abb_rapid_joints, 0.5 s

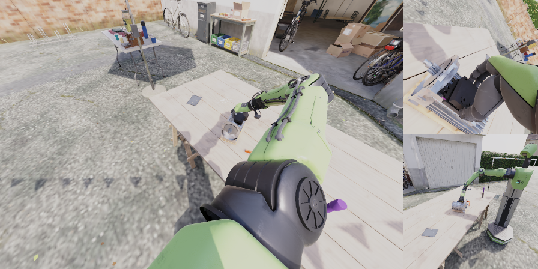R joints -53 93 59 26 71, 349 -696 187, 3 -29 -96, 97 24 -4, 52, tips 15 13 124, 23 80 125, 6 80 125, -10 43 56. Torso joints 789. Base. Head -48 50. Camera 102 -58 780, 43 -48 -77, -74 -67 0
MoveAbsJ [-52.6,92.7,59.2,25.5,71.3], vmax, fine, tool0;
g_MoveTo 51.9;
Set_thumb [14.7,13.2,124.4];
Set_index [23.3,80.2,125.3];
Set_middle [6.2,80.1,125.4];
Set_ring [-9.9,42.8,56.1];
Set_torso [788.7];
Set_base [0.0,0.0,0.0];
Set_head [-48.0,49.9];

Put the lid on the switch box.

MoveAbsJ [-52.9,93.0,60.3,23.5,71.4], vmax, fine, tool0;
g_MoveTo 37.3;
Set_thumb [14.3,21.1,123.7];
Set_index [22.8,75.9,125.2];
Set_middle [6.4,75.8,124.4];
Set_ring [-9.9,42.6,56.5];
Set_head [-47.9,50.0];
